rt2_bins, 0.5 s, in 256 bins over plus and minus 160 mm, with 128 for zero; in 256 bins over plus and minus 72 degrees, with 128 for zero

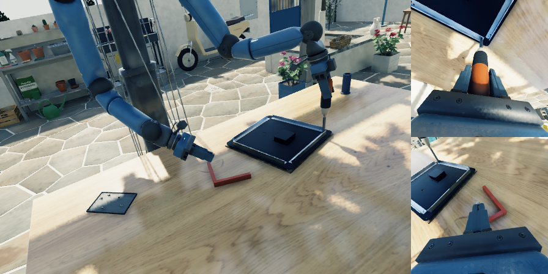R 491 31 838, 55 66 -51, 77 -63 1, 2. L 586 502 953, 26 16 -95, -50 87 2, 39. Base. Camera 1183 -272 1342, -80 35 -49, 47 87 -16

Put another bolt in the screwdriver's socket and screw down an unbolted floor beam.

0 128 128 128 128 128 128 243 125 104 160 128 128 122 175 128 128 128
